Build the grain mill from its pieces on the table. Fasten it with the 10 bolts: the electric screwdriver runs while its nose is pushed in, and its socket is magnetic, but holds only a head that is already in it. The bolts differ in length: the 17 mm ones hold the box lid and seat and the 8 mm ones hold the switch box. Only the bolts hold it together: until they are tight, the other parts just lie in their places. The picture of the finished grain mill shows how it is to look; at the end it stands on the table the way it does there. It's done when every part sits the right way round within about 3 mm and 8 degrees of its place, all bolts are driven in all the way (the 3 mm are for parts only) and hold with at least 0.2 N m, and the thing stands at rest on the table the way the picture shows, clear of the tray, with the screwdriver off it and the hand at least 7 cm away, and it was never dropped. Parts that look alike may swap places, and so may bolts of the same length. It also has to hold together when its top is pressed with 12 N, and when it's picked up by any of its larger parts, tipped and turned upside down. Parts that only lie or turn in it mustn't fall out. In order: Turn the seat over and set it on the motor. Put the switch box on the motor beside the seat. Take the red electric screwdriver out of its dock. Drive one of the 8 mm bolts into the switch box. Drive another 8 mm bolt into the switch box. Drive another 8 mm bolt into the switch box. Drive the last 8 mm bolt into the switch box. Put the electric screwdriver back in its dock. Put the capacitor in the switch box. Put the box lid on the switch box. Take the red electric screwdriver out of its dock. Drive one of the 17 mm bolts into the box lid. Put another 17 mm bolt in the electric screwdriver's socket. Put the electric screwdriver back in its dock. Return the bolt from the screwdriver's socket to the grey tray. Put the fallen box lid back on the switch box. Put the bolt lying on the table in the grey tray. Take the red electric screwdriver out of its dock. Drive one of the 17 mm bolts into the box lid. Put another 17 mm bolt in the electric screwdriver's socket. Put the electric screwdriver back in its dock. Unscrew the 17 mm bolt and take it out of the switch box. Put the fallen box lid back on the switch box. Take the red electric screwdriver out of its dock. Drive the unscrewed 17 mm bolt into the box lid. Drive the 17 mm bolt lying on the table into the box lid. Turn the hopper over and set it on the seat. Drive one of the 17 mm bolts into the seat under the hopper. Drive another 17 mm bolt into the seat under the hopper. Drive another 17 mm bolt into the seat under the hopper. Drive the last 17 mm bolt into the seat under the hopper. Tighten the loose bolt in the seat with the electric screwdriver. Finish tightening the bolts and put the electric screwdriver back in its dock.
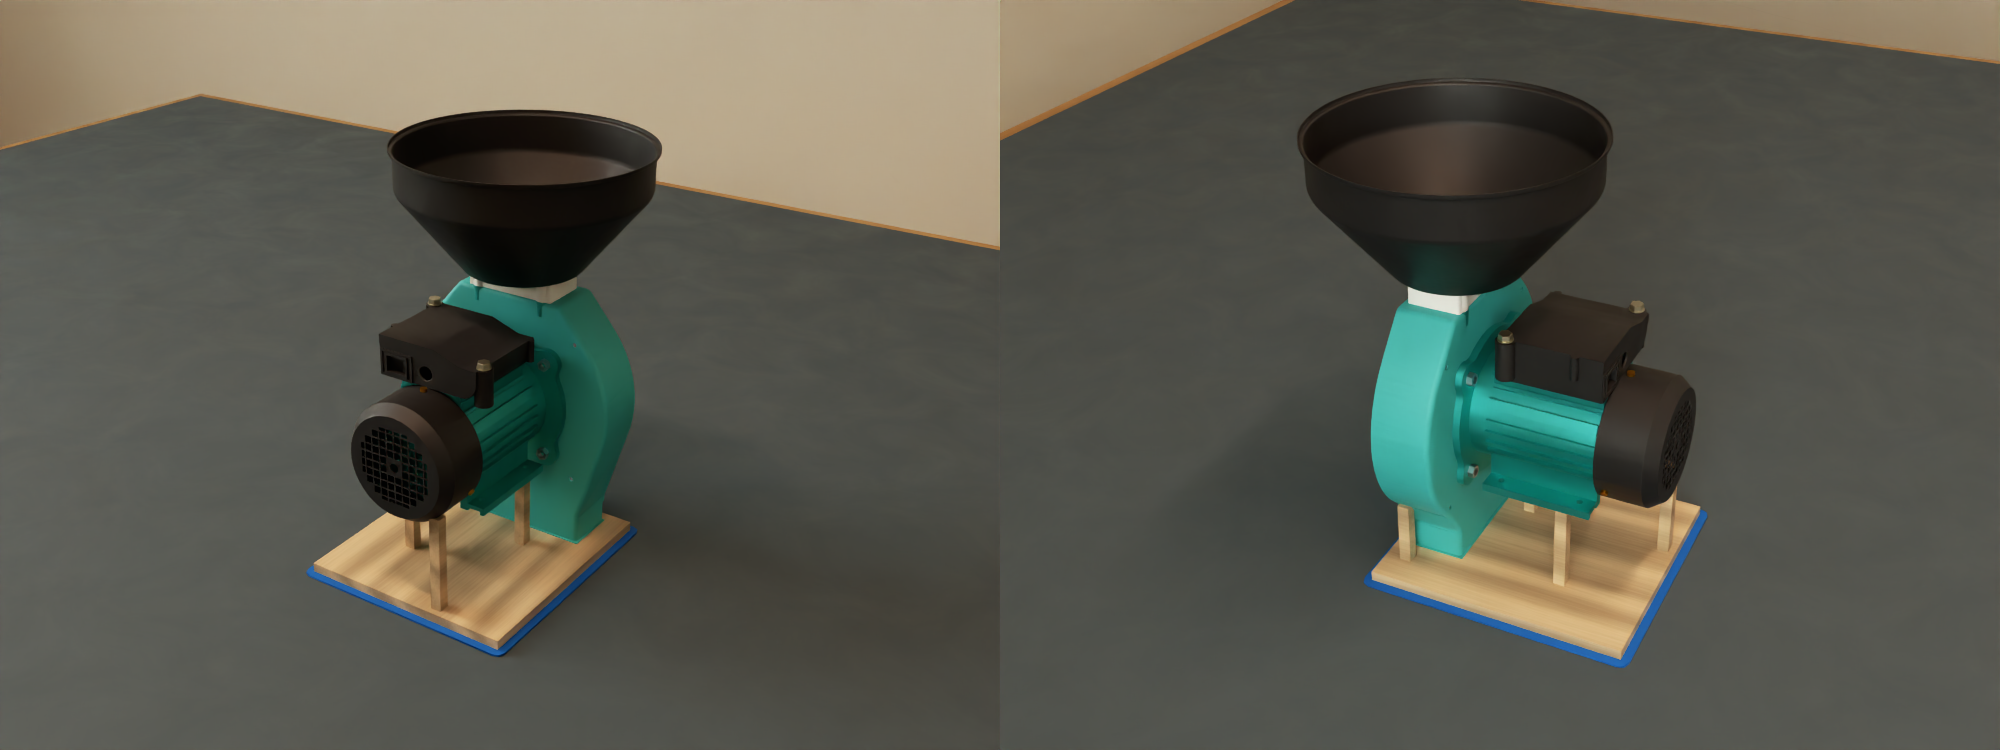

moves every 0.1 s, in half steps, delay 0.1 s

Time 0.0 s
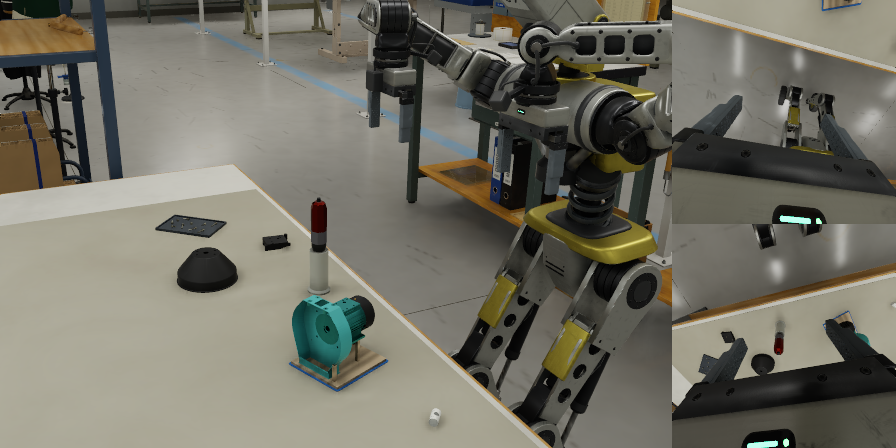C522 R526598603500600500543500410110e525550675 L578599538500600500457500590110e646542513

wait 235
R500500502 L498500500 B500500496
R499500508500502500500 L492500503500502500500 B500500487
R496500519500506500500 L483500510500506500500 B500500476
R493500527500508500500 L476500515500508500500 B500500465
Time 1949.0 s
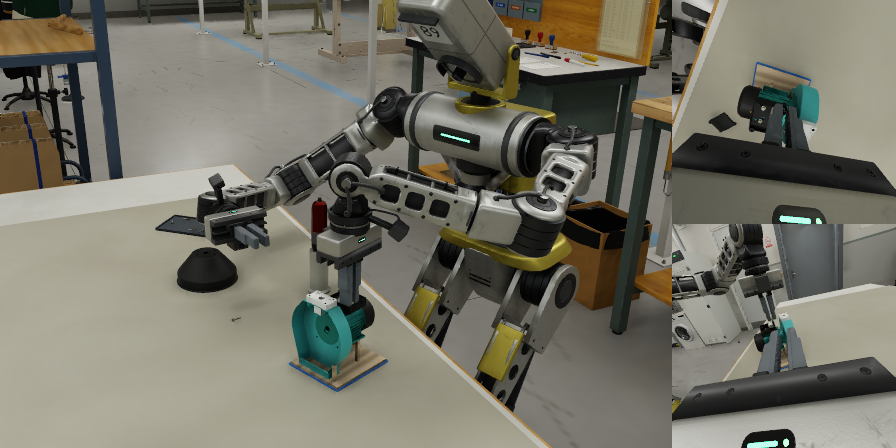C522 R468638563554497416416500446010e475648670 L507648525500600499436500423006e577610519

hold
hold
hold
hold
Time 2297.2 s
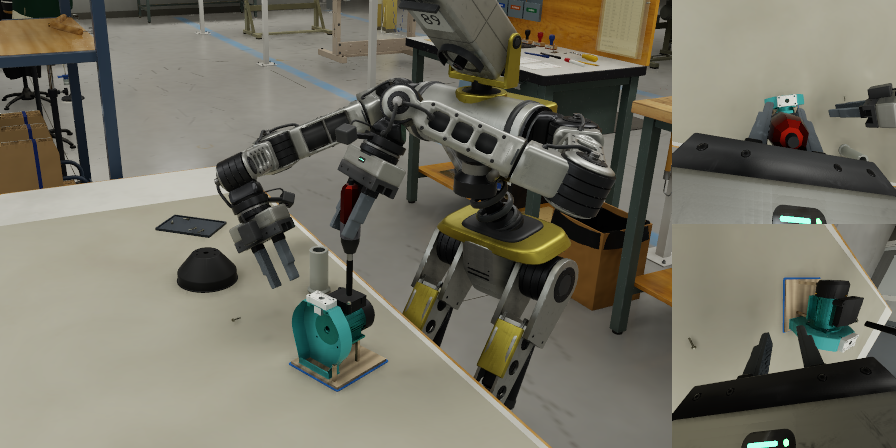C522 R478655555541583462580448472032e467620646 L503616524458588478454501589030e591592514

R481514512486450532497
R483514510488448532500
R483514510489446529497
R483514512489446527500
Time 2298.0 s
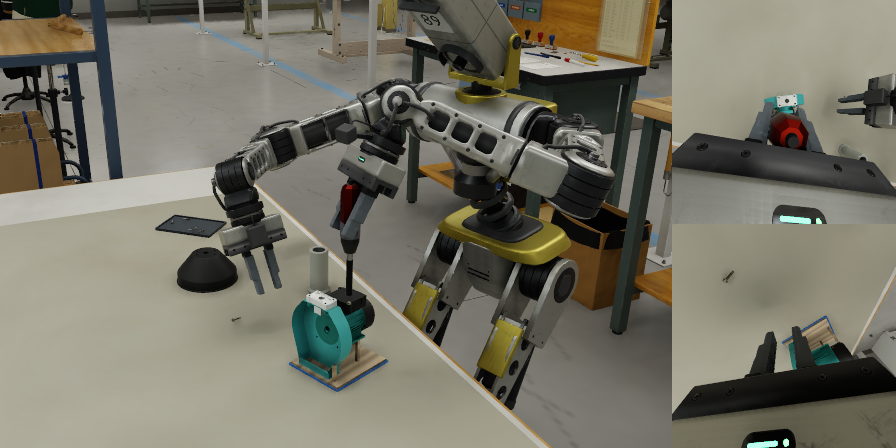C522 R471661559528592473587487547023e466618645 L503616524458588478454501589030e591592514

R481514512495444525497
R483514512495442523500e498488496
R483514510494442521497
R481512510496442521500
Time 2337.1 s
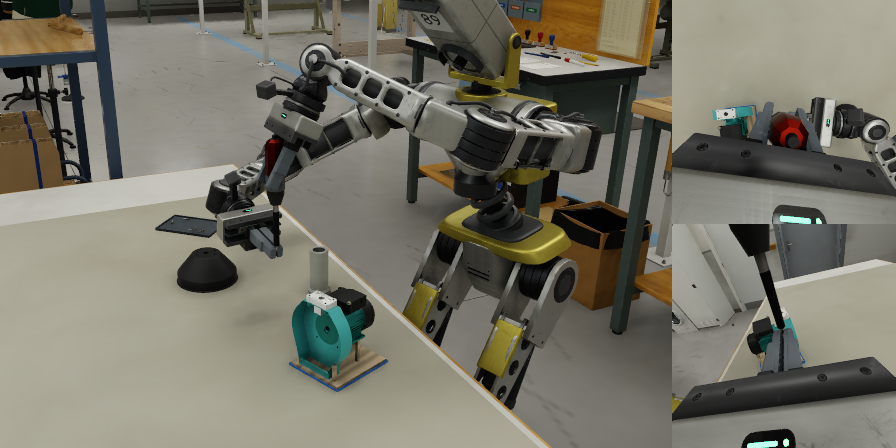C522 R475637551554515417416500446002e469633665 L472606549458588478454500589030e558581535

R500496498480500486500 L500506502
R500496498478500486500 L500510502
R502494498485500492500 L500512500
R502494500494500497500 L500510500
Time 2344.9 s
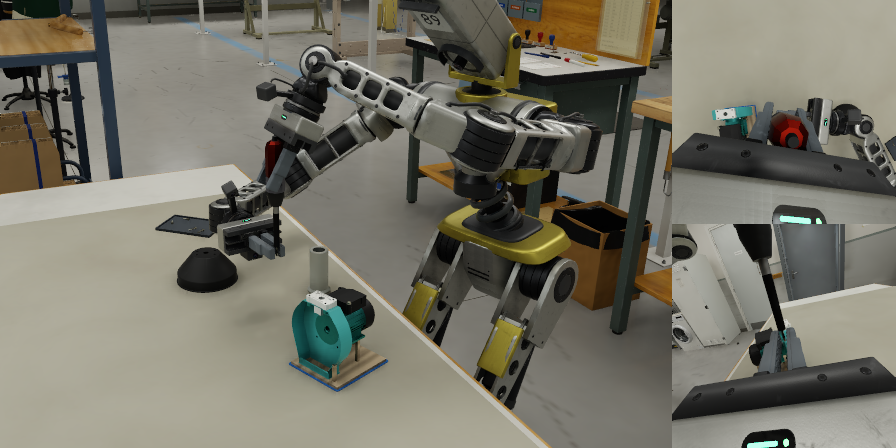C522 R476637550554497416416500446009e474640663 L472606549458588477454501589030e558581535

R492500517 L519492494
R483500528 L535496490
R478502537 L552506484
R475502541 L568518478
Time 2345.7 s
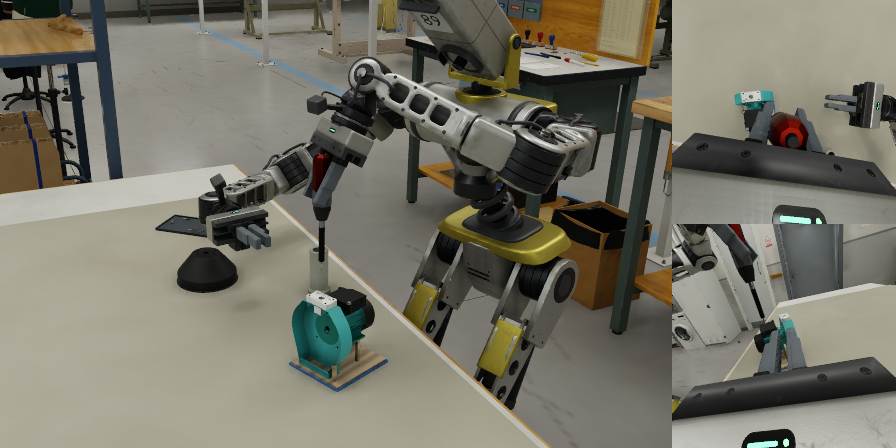C522 R468638563554497416416500446009e474641672 L495611542457588477454501589030e577587519

R500500502 L533522490
L515516494
L506510497
hold
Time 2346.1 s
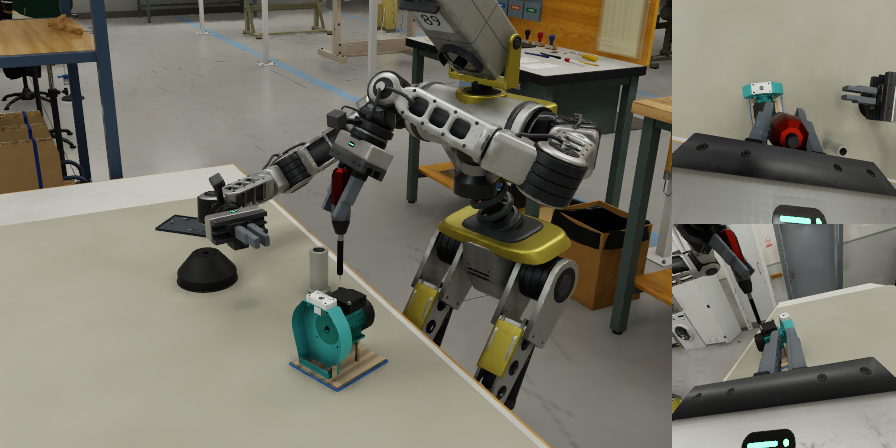C522 R468638563554497416416500446009e474641672 L500615540458588477454501589030e582589517

R500500500
hold
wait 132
L500502502
hold
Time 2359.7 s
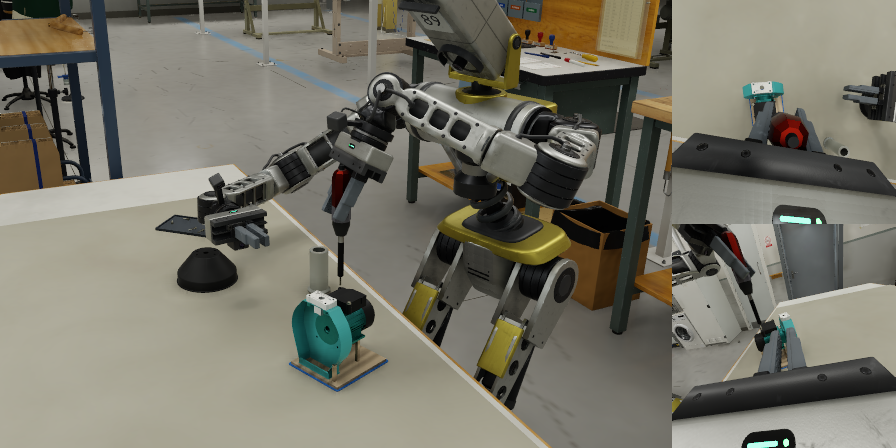C522 R468638563554497416416500446009e474641672 L500616540458588477454501589030e582590517

L500504500
hold
hold
hold
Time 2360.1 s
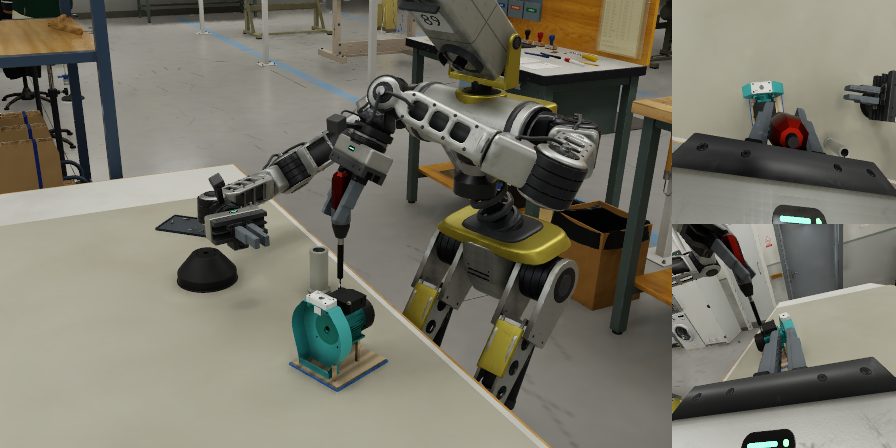C522 R468638563554497416416500446009e474641672 L500616540458588477454501589030e582590517

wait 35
L502500500
L502504500
hold
L500504500
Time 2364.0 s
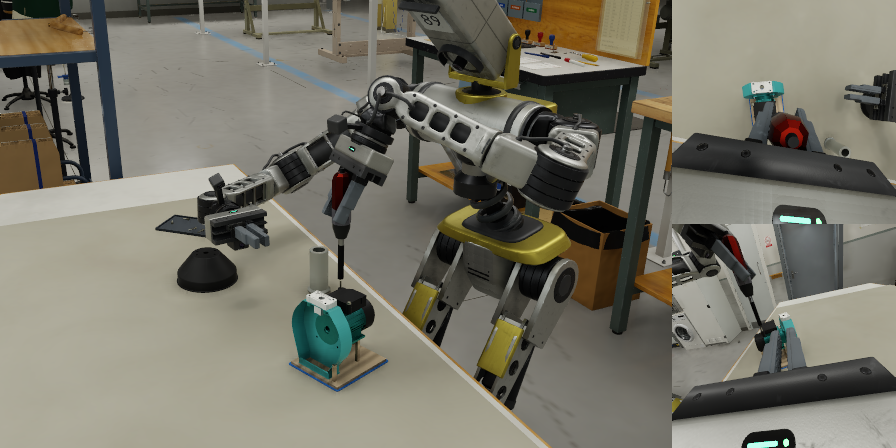C522 R468638563554497416416500446009e474641672 L500617540458588477454500589030e582590517

hold
hold
hold
hold
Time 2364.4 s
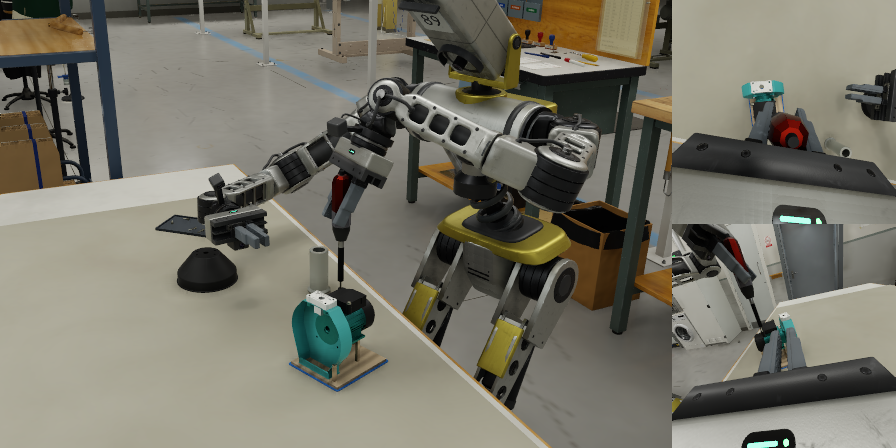C522 R468638563554497416416500446009e474641672 L500618540458588478454500589030e582591517

L500500500
hold
hold
hold
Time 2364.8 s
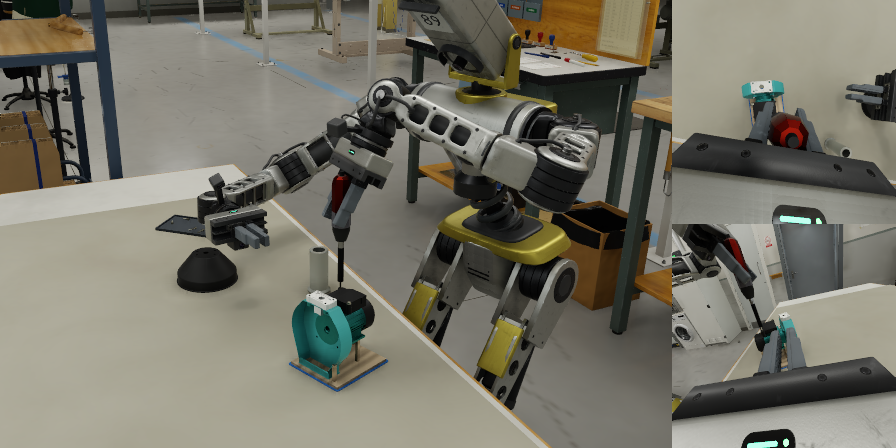C522 R468638563554497416416500446009e474641672 L500618540458588478454500589030e582591517

hold
hold
hold
hold
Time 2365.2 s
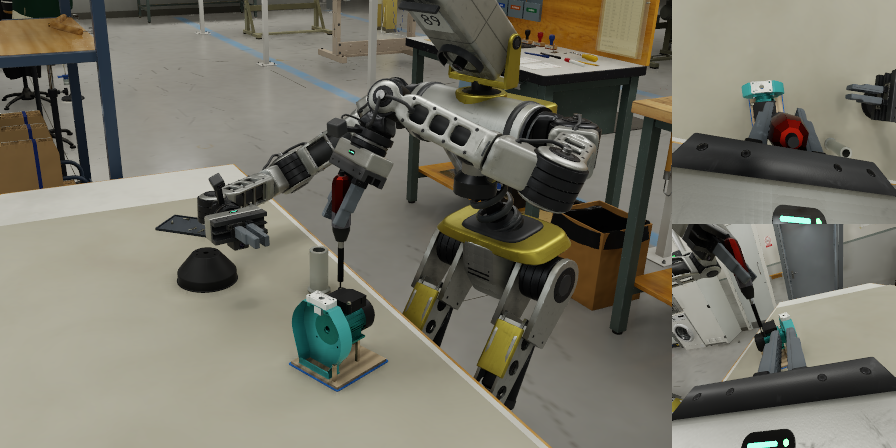C522 R468638563554497416416500446009e474641672 L500618540458588478454500589030e582591517

hold
hold
hold
hold
hold
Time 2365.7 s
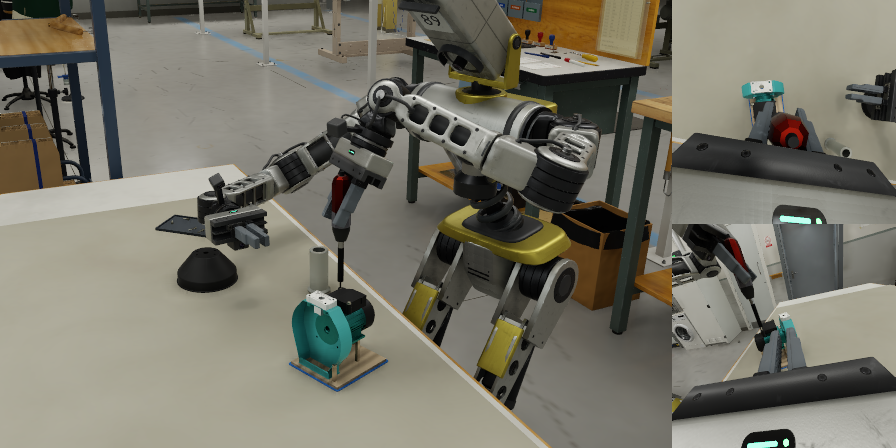C522 R468638563554497416416500446009e474641672 L500618540458588477454500589030e582591517

hold
hold
hold
hold
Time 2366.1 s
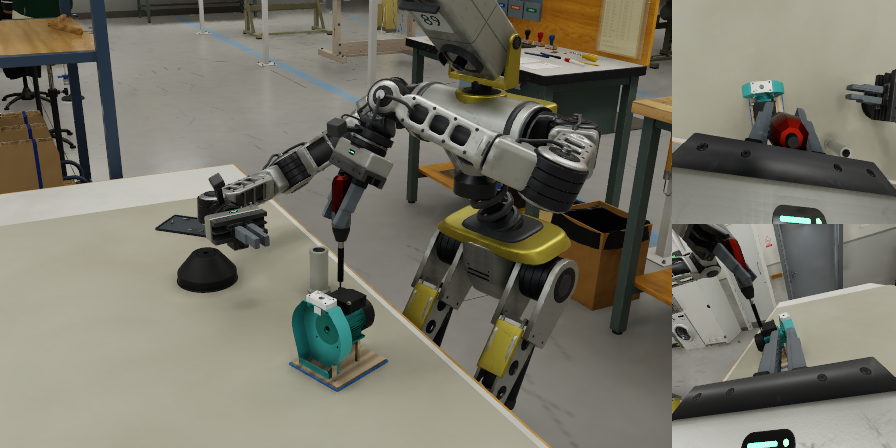C522 R468638563554497416416500446009e474641672 L500618540458588477454500589030e582591517

hold
hold
hold
hold
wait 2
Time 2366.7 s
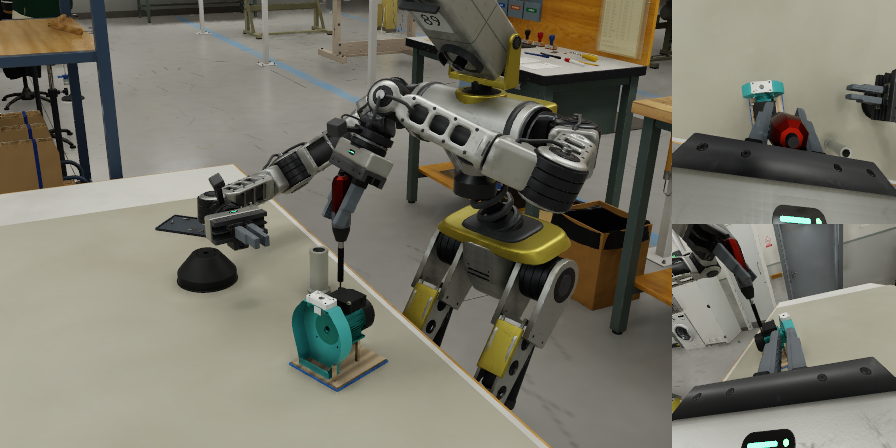C522 R468638563554497416416500446009e474641672 L500618540458588477454500589030e582591517

hold
hold
hold
hold
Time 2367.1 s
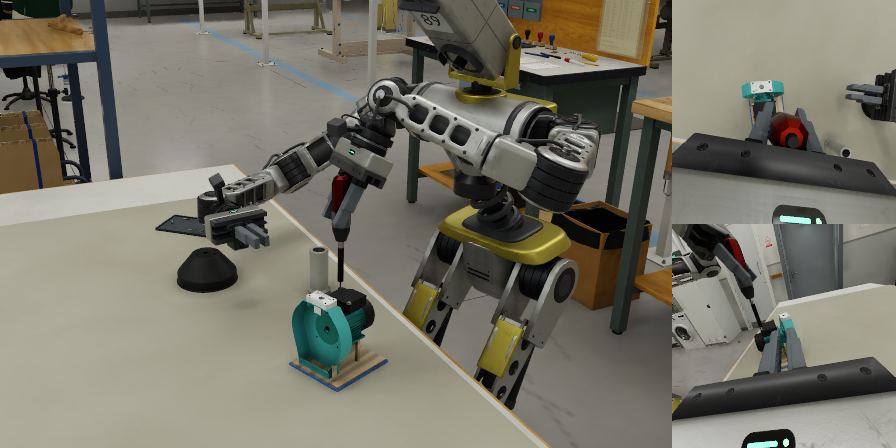C522 R468638563554497416416500446009e474641672 L500618540458588477454500589030e582591517

hold
hold
hold
hold
hold
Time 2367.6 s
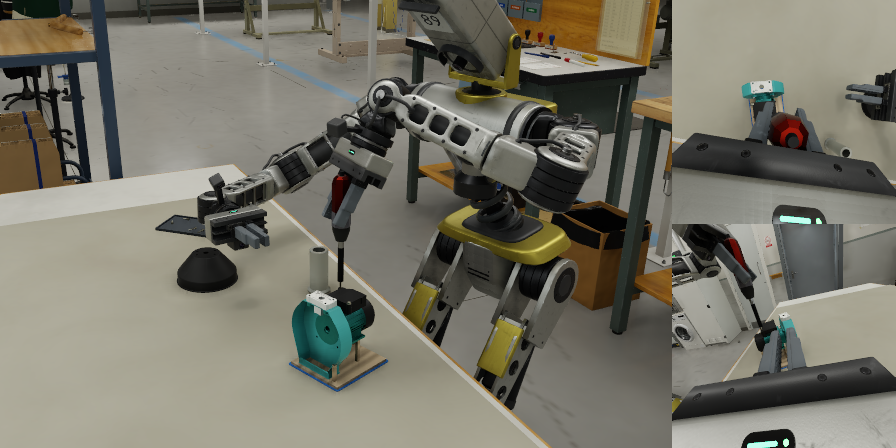C522 R468638563554497416416500446009e474641672 L500618540458588477454500589030e582591517

hold
hold
L502502502
L500506502
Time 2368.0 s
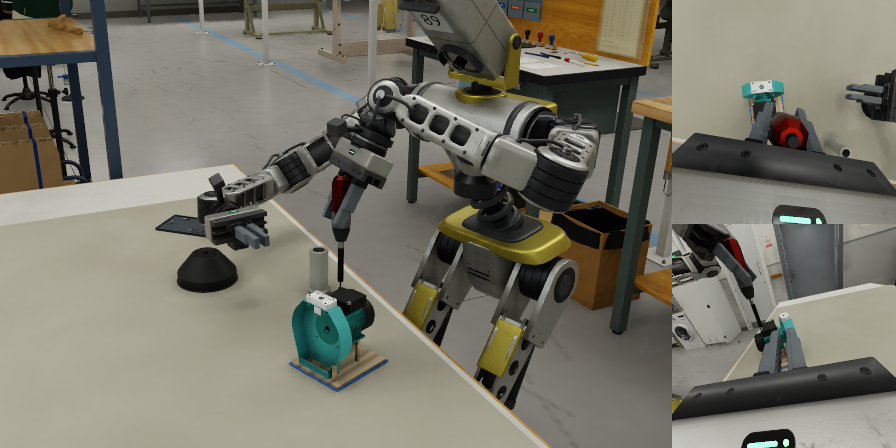C522 R468638563554497416416500446009e474641672 L500618540458588477454500589030e582591517

L500506500
L500506500
L500504500
L500502500
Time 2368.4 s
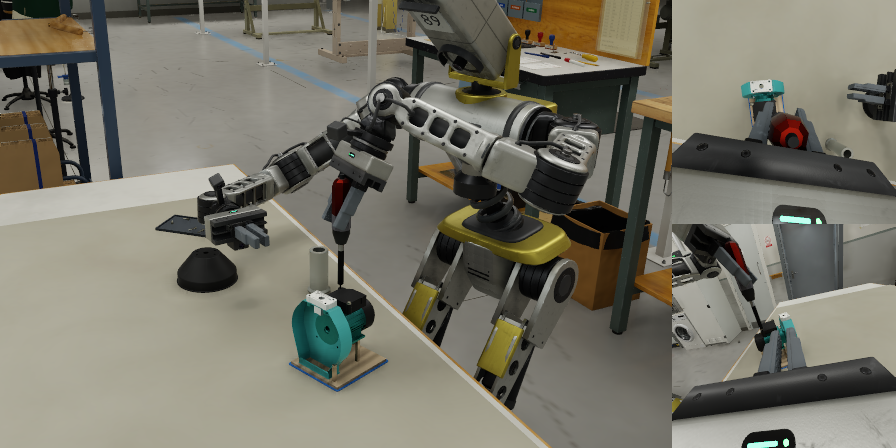C522 R468638563554497416416500446009e474641672 L500620540458588477454501589030e582592517

hold
hold
hold
hold
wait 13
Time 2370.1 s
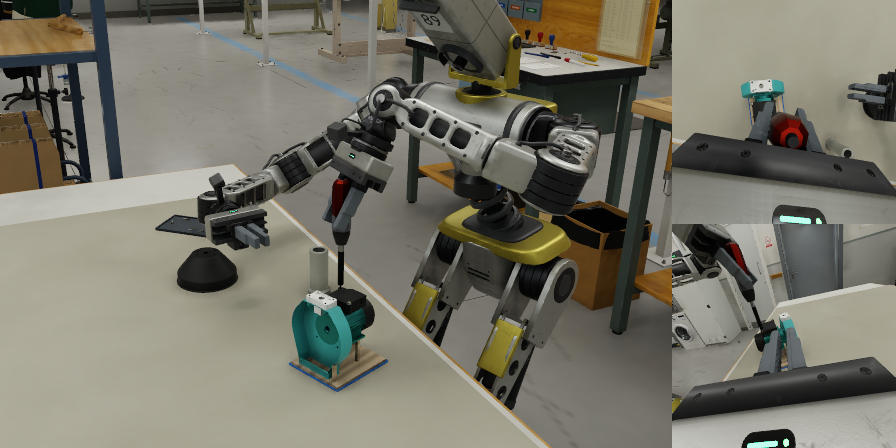C522 R468638563554497416416500446009e474641672 L500620540458588477454501589030e582592517

hold
hold
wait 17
L500504500
L500506500
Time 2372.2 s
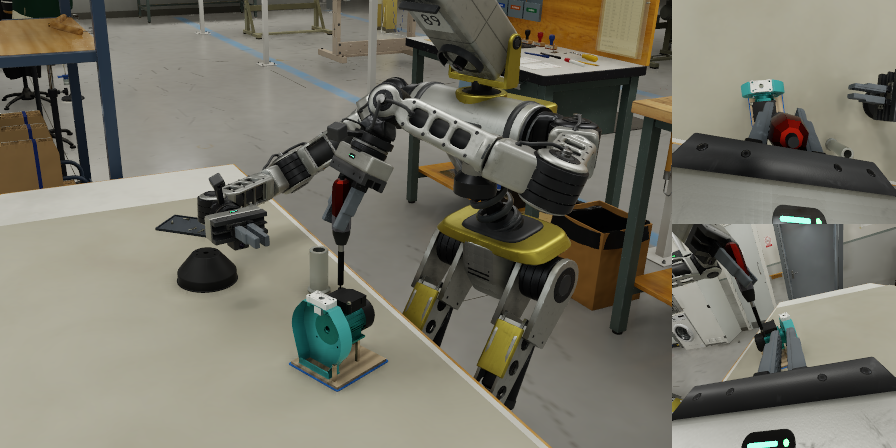C522 R468638563554497416416500446009e474641672 L500620540458588477454501589030e582592517

L500510500
L500512500
L500512500
hold
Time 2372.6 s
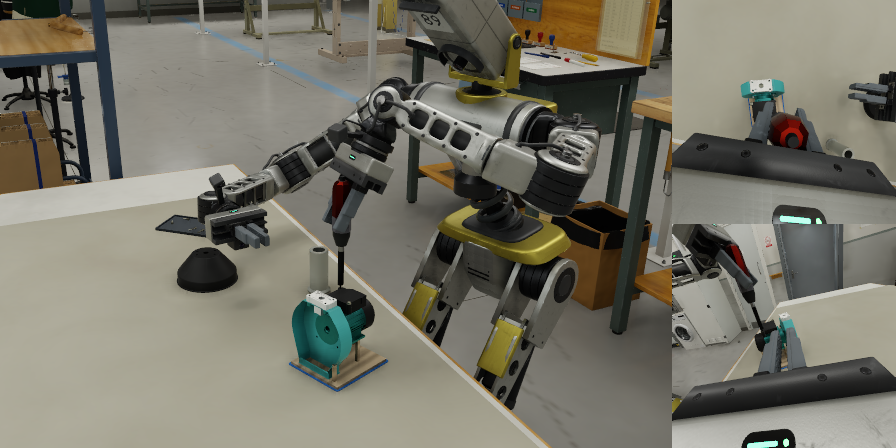C522 R468638563554497416416500446009e474641672 L500620540457588477454501589030e582592516

hold
hold
hold
hold
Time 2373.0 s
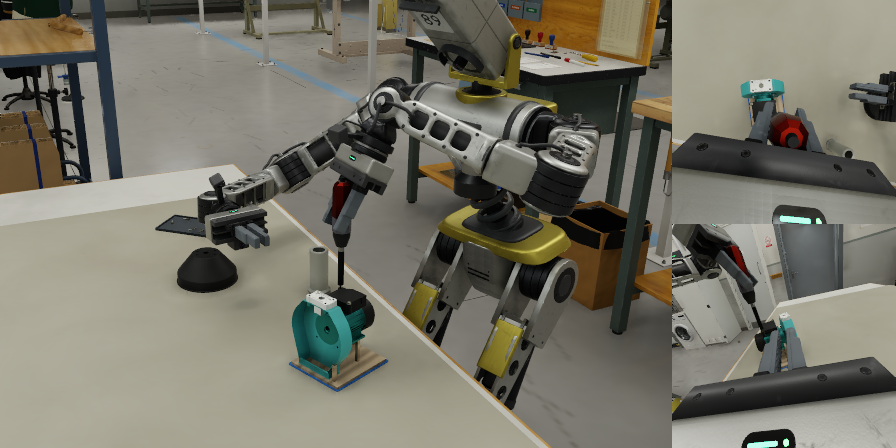C522 R468638563554497416416500446009e474641672 L500621540457587477454501589030e582592516

hold
hold
hold
hold
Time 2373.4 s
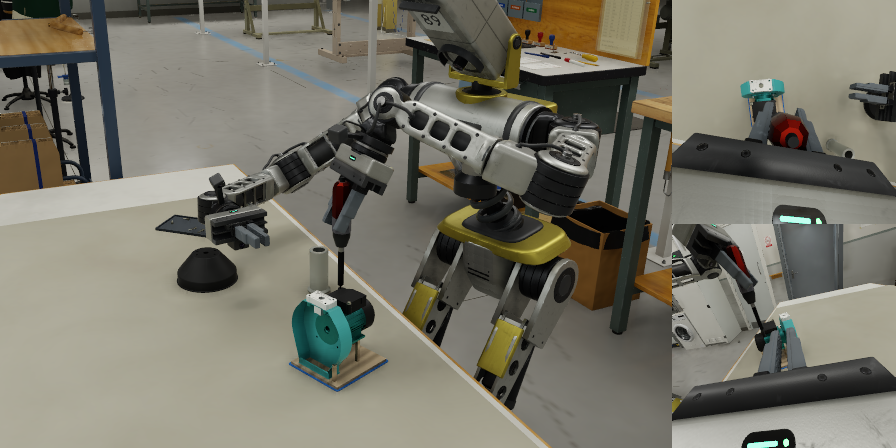C522 R468638563554497416416500446009e474641672 L500621540457588477454501589030e582592516

hold
hold
hold
hold
